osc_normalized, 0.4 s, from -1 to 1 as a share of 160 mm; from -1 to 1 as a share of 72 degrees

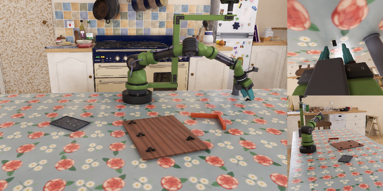R 58 630 27, -11 52 -85, -98 -22 0, 44. Camera 1259 -83 433, -95 9 -31, 9 100 1

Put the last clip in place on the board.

[-0.003, 0.003, -0.041, 0.000, 0.000, 0.000, 0.07]
